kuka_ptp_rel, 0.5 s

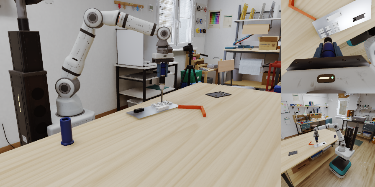R joints 50 20 88 0 72 67, 400 -412 940, 0 0 -100, -89 46 0, 33. Torso joints 306. Base. Camera -601 -1089 1147, 74 62 -25, 64 -77 0

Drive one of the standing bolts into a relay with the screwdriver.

PTP_REL {A1 0.08, A2 0.20, A3 0.40, A4 0.00, A5 -0.58, A6 -0.08}
GRIP(0.0)
